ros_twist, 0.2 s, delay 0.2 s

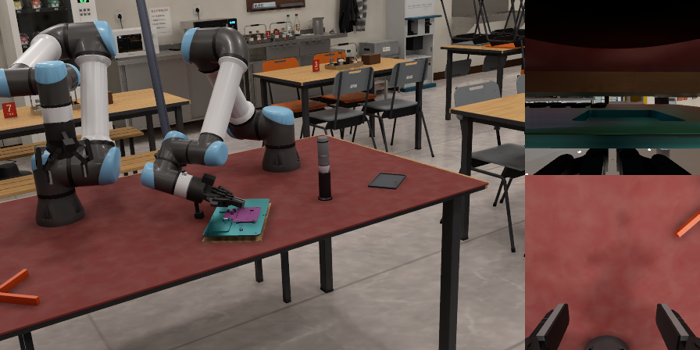R 378 -437 986, 0 -1 -100, 0 -100 1, 81. L 417 36 808, 56 76 -34, -81 59 0, 6. Camera 1955 -729 1427, -83 47 -30, 50 86 -6

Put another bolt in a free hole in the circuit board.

right_twist: {linear: {x: 0.000, y: 0.000, z: 0.000}, angular: {x: 0.00, y: 0.00, z: 0.00}}
right_gripper: {position: 0.081}
left_twist: {linear: {x: 0.000, y: 0.000, z: 0.000}, angular: {x: 0.00, y: 0.00, z: 0.00}}
left_gripper: {position: 0.011}
